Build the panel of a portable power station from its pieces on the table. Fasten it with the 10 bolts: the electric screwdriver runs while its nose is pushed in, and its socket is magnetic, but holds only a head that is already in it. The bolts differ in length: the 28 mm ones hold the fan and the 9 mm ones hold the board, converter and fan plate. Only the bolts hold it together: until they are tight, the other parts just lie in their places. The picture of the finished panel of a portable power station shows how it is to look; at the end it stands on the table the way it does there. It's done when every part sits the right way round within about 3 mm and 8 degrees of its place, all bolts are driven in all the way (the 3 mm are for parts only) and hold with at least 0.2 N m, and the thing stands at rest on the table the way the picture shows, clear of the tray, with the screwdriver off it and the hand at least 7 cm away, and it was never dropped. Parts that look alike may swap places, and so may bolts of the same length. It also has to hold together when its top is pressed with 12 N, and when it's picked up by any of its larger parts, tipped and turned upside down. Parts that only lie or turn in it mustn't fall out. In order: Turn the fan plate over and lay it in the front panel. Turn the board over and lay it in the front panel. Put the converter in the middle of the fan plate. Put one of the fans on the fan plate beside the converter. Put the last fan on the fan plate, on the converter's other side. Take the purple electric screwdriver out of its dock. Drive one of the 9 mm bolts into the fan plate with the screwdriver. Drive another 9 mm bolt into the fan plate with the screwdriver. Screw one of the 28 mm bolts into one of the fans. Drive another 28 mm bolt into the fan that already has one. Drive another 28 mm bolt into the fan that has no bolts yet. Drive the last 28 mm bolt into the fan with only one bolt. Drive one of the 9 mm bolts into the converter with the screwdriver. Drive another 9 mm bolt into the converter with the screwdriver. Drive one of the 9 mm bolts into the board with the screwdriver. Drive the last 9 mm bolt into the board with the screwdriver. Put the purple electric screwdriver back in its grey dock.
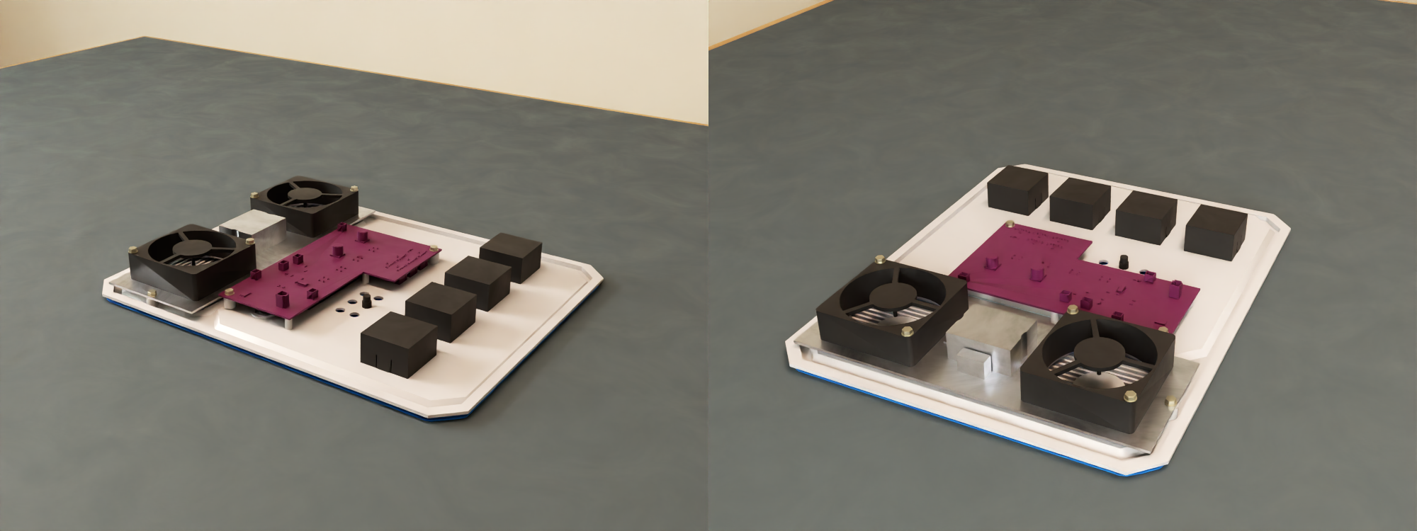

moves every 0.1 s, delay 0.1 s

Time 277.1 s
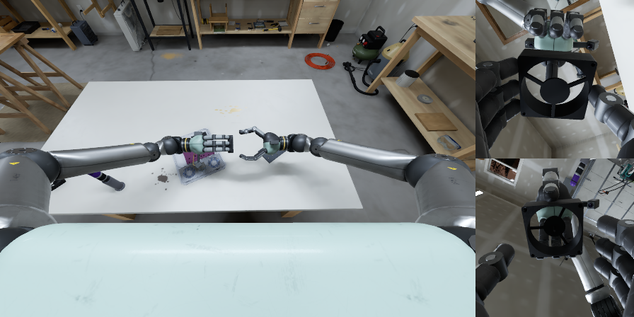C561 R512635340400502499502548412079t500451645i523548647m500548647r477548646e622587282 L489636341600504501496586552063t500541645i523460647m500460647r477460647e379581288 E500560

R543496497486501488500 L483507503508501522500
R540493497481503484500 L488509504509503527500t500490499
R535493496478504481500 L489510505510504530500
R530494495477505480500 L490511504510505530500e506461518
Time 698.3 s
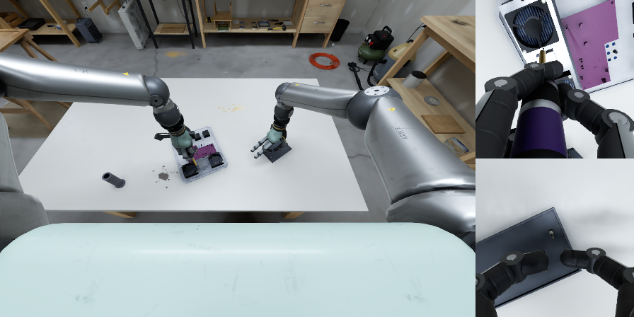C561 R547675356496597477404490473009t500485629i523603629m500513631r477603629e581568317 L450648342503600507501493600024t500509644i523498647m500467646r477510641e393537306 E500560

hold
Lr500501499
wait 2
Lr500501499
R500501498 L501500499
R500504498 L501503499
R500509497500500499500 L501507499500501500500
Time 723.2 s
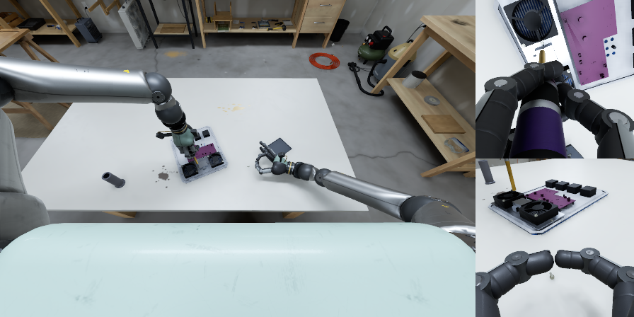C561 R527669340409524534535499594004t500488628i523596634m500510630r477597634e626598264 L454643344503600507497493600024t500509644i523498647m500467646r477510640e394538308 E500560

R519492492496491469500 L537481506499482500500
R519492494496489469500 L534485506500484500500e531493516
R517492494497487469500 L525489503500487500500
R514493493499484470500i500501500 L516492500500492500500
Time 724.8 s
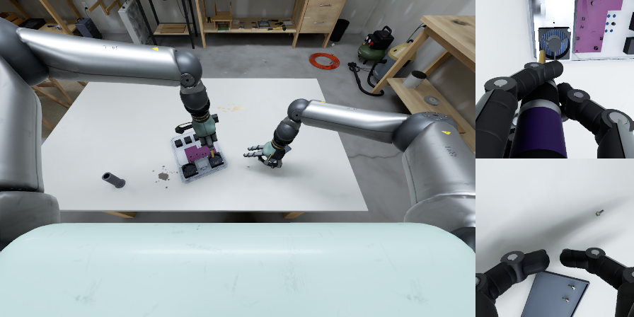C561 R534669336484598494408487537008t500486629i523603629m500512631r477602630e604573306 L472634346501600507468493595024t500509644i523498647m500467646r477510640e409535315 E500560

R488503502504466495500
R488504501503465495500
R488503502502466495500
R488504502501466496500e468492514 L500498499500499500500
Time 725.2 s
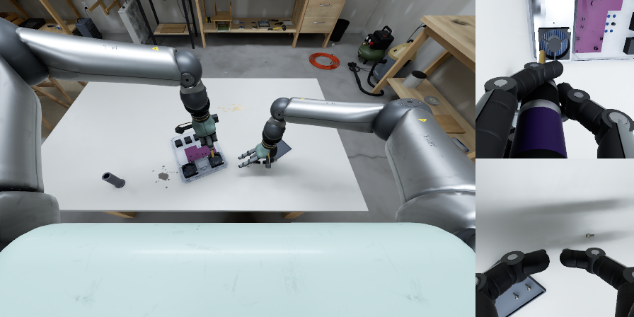C561 R529671337495600493401494485008t500486629i523603629m500512631r477602630e592570312 L472634346501600507468493595024t500509644i523498647m500467646r477510640e409535315 E500560

R488504502500466496500 Lr500500501
R488504502499466496500
R488504502498465495500 L500499498
R488504502498466496500 Lr500501499
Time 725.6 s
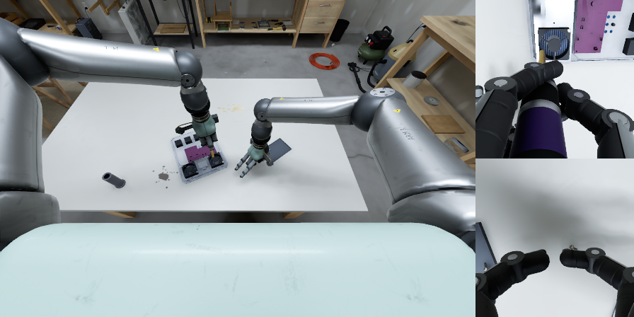C561 R524673339505600492422499437008t500486629i523603629m500512631r477602630e578568317 L472634346501600507467493594024t500509644i523498647m500467646r477510641e409535315 E500560

R488504502497465496500
R488504502496466496500
R489503502496469496500
R491503501496475497500
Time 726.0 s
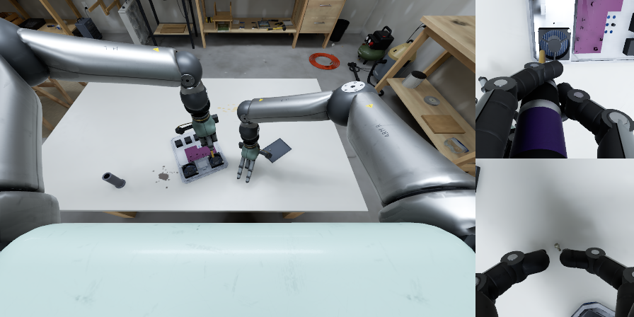C561 R519675340515598491463497407008t500486629i523603629m500512631r477602630e563566320 L472634346501600507467493594024t500509644i523498647m500467646r477510640e409535315 E500560

R493502500496481498500
R496501499497487499500
R498500499499492499500
hold
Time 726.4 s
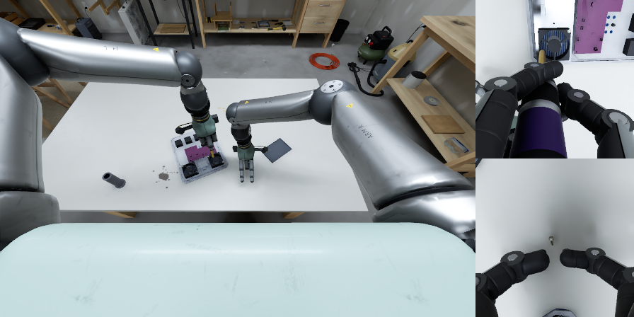C561 R517676341520597491489493401008t500486629i523603629m500512631r477602630e557566320 L472634346501600507467493594024t500509644i523498647m500467646r477510640e409535315 E500560

R500499499500499500500
hold
hold
hold
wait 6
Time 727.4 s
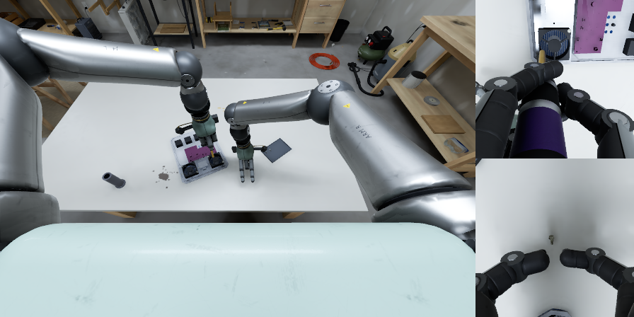C561 R516676341521597491490493401008t500486629i523603629m500512631r477602630e556566320 L472634346501600507467493594024t500509644i523498647m500467646r477510640e409535315 E500560

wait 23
R501499499501503500500
R501499499503508500500
R501499498504513501500e502496501 Lr500501499
R501499498505518501500e502493501
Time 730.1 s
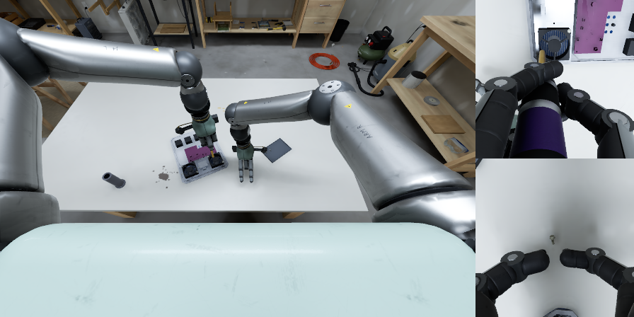C561 R516677341519598492479496402008t500486629i523603629m500512631r477602630e557566320 L472635346501600507467493594024t500509644i523498647m500467646r477510640e409535315 E500560

R501498499506524501500
R501499499507529501500
R502499499507533502500
R502499498508535502500
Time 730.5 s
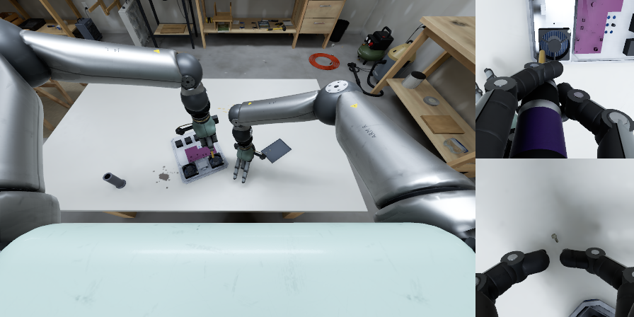C561 R516677341515599494441505420008t500486629i523603629m500512631r477602630e563567319 L472635346501600507467493594024t500509644i523498647m500467646r477510640e409536315 E500560

R502499498507535502500
R501499498507535503500e514507498
R501499499506535503500
R500499499506535504500
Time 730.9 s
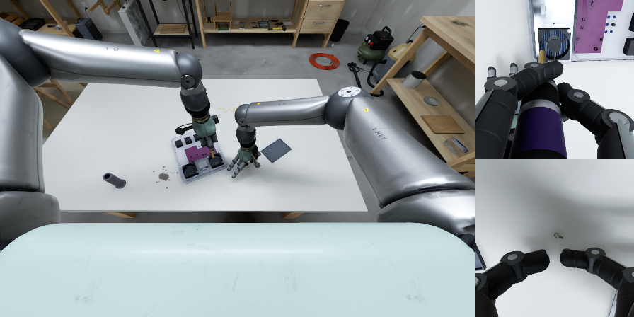C561 R516677341510600498408508462008t500486629i523603629m500512631r477602630e569570318 L472635346501600507467493594024t500509644i523498647m500467646r477510640e409535315 E500560

R501499499505536504500
R501499498504536504500
R501499498504535504500
R501500498504535505500e514508496
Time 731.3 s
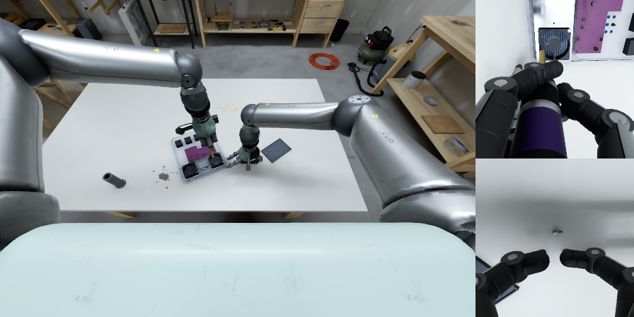C561 R516677340504600502401504516008t500486629i523603629m500512631r477602630e576575316 L472635346501600507467493594024t500509644i523498647m500467646r477510639e409535315 E500560

R501499499503536505500
R501499498502536505500
R501499498502536506500
R501499498502535506500
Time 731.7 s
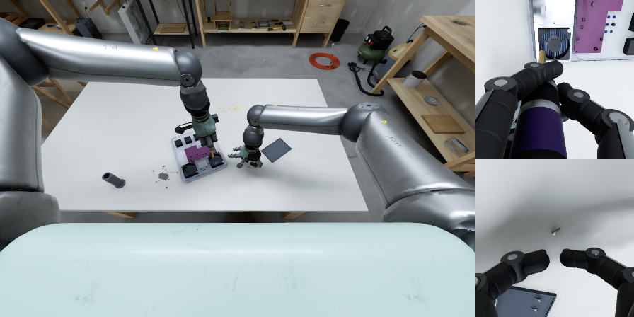C561 R516676340498600505424495565008t500486629i523603629m500512631r477602630e582579313 L472634346501600507467493594024t500509644i523498647m500467646r477510639e409535314 E500560

R501499499501535506500
R500499499501535507500 Lr500500501
R500499499500536507500e512509492
R501499498499535507500
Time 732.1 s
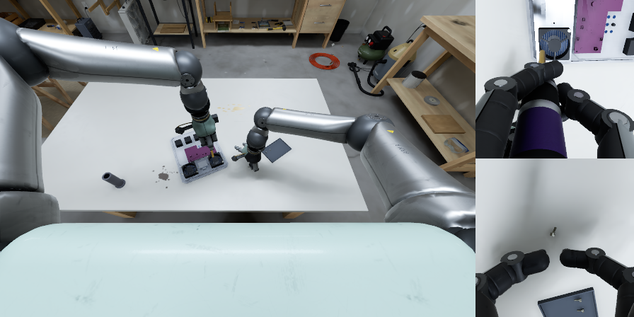C561 R516676340492599509469489595008t500486629i523603629m500512631r477602630e588583310 L472634346501600507467493594024t500509644i523498647m500467646r477510640e409535315 E500560

R501499498499535508500 Lr500501499
R501500498499534508500
R501500499499530507500
R501500499499525506500
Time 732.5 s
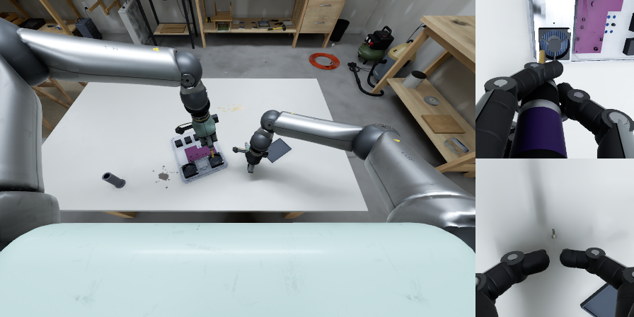C561 R517676340487598513520490598008t500486629i523603629m500512631r477602630e593588305 L472634346501600507467493594024t500509644i523498647m500467646r477510640e409535315 E500560

R500499499499519505500
R500499499499514504500
R500500499499509502500
hold
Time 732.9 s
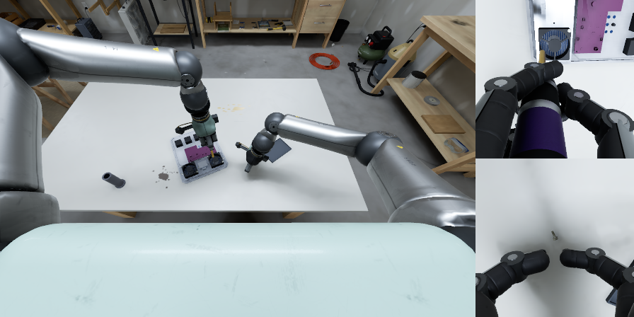C561 R517676340484598514542494590008t500486629i523603629m500512631r477602630e595591303 L472634346501600507467493594024t500509644i523498647m500467646r477510640e409535315 E500560

hold
R500499499500500500500
hold
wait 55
R500499499500499500500
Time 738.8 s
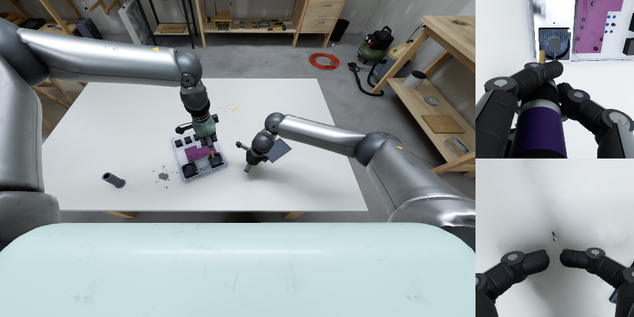C561 R517676340484598514543494590008t500486629i523603629m500512631r477602630e595591303 L472634346501600507467493594024t500509644i523498647m500467646r477510640e409535315 E500560

R500499499501495499500
R500499499501490498500
R500499499501485496500
R500499499502480495500
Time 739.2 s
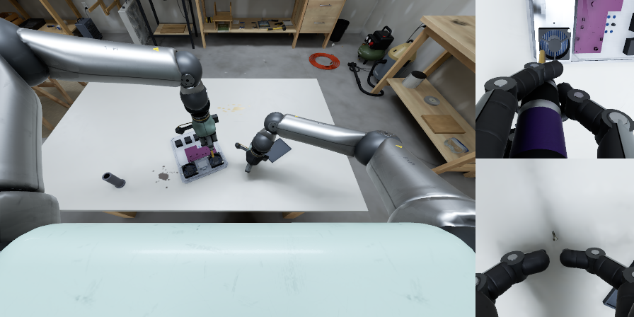C561 R516676340486598513529492595008t500486629i523603629m500512631r477602630e594590304 L472634346501600507467493594024t500509644i523498647m500467646r477510640e409535315 E500560

R500499499502474494500
R499499499502469493500
R499499499501466493500
R500499500501465492500
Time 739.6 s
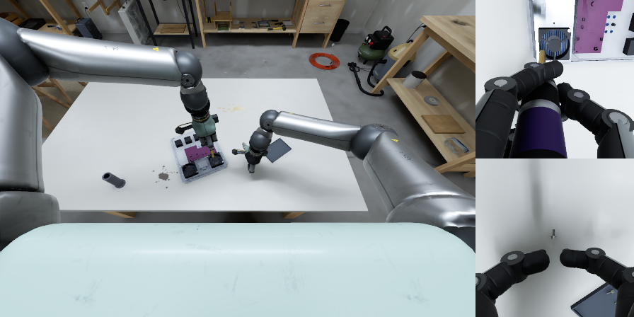C561 R516676340490599510484489598008t500486629i523603629m500512631r477602630e590586307 L472634346501600507467493594024t500509644i523498647m500467646r477510640e409535315 E500560

R499498499501464493500
R499498500500465493500e486487511
R500499499499465493500
R499499499499465494500
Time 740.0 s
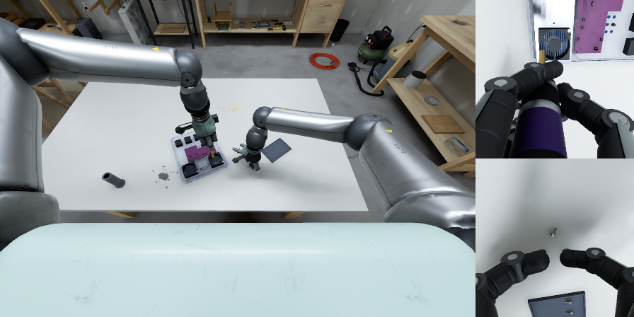C561 R516676340496600506434493575008t500486629i523603629m500512631r477602630e584581312 L472634346501600507467493594024t500509644i523498647m500467646r477510640e409535315 E500560

R499499499499465495500e485487508
R500499499498465495500e482479511
R500499500498464495500
R499499500497464495500
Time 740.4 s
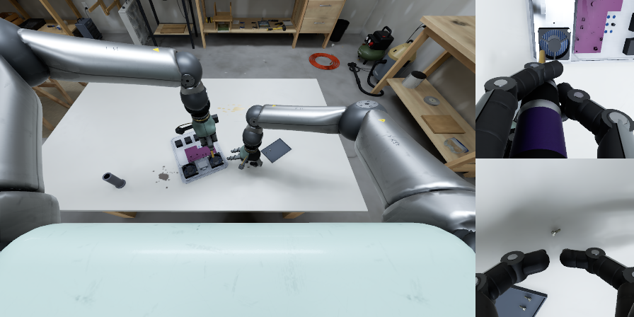C561 R516676341501600503405501530008t500486629i523603629m500512631r477602630e578575316 L472635346501600507467493594024t500509644i523498647m500467646r477510640e409535315 E500560

R500499499496465495500e481488507
R500499499496465496500
R500499499496464496500
R500499499495465496500
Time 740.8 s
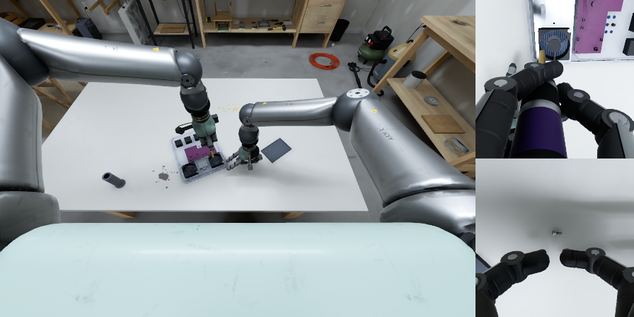C561 R516676340508600499403507477008t500486629i523603629m500512631r477602630e571570318 L472634346501600507467493594024t500509644i523498647m500467646r477510640e409535315 E500560

R499499500495465497500
R499500500494465497500
R500499500494464497500e480490503
R500499499493464498500
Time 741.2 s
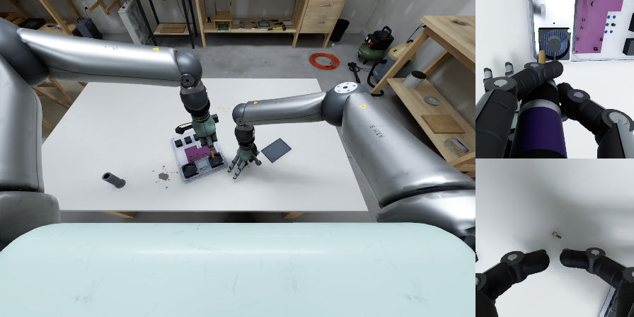C561 R516676341514599495430507429008t500486629i523603629m500512631r477602630e563566320 L472634346501600507467493594024t500509644i523498647m500467646r477510640e409535314 E500560

R500499499492466498500
R499499499493467499500
R499499499494471499500
R500499499495478499500
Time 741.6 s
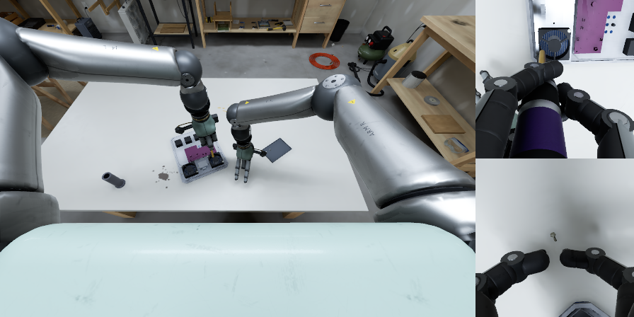C561 R516676341519598493471498404008t500486629i523603629m500512631r477602630e557562320 L472634346501600507467493594024t500509644i523498647m500467646r477510640e409535314 E500560

R500499499495483499500
R501499499496488500500
R501499499498494500500
R501499499500498500500
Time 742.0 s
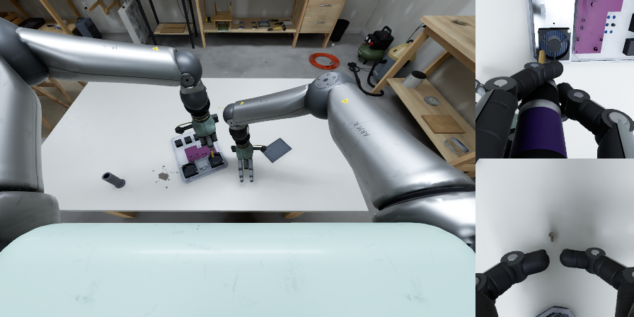C561 R516676341521597491490492401008t500486629i523603629m500512631r477602630e553562320 L472634346501600507467493594024t500509644i523498647m500467646r477510640e409535314 E500560

hold
hold
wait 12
R501500499 Lr500501499
R501503499
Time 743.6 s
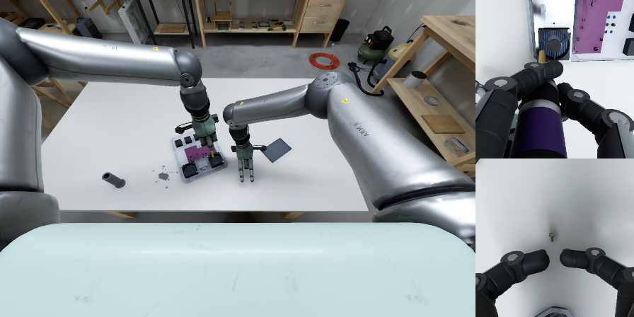C561 R516676341521597491490493401008t500486629i523603629m500512631r477602630e553562320 L472634346501600507467493594024t500509644i523498647m500467646r477510640e409535314 E500560

R501508499
R501515499 Lr500501500
R501519499
R501518500
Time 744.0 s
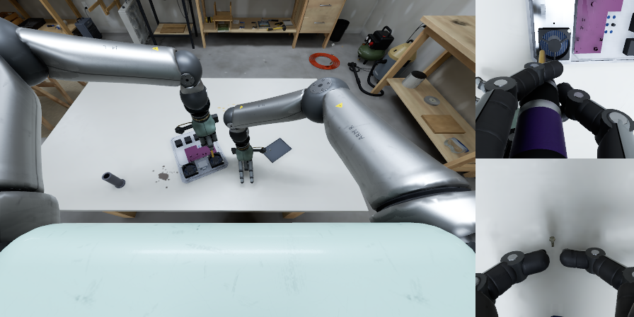C561 R516682341521597491490493401008t500486629i523603629m500512631r477602630e552566319 L472634346501600507467493594024t500509644i523498647m500467646r477510640e409535314 E500560

R501515499
R501511498
R501507498
R501504499e496501499
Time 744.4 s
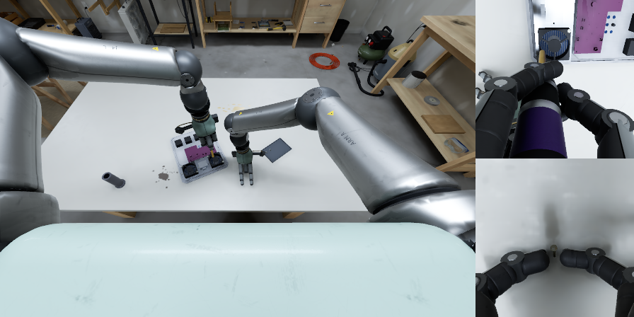C561 R516687341521597491490493401008t500486629i523603629m500512631r477602630e550570318 L472634346501600507467493594024t500509644i523498647m500467646r477510640e409535314 E500560

R501503499
hold
hold
Rt500501501m500498500
Rt500504501m500495500
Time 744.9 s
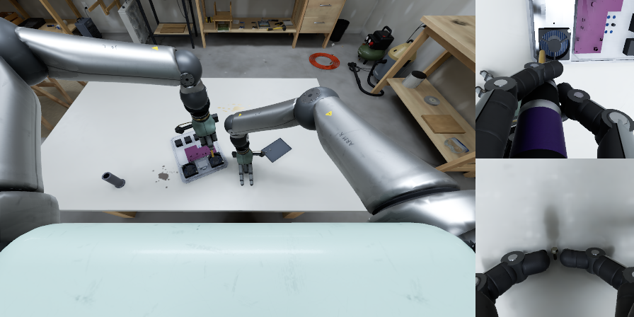C561 R516688341521597491490493401008t500487628i523603629m500512631r477602630e549569318 L472634346501600507467493594024t500509644i523498647m500467646r477510640e409535315 E500560

Rm500495500
Rt500504500m500495500
Rt500504500m500495500
Rt500504500
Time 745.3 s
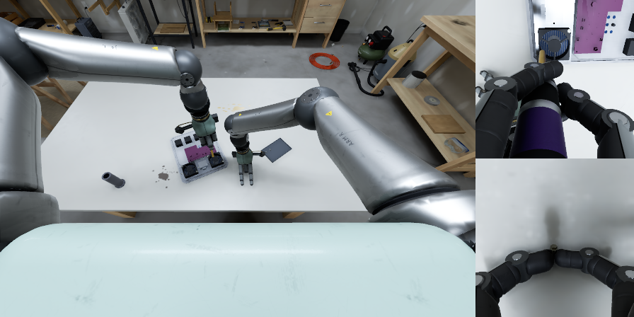C561 R516688341521597491490493401000t500491629i523603629m500506631r477602630e549569318 L472634346501600507467493594024t500509644i523498647m500467646r477510640e409535314 E500560

hold
Rt500500499m500497498r500499500
Rt500502498i500497503m500494496r500497503
Rt500503497i500493506m500491494r500494505 Lt500482491
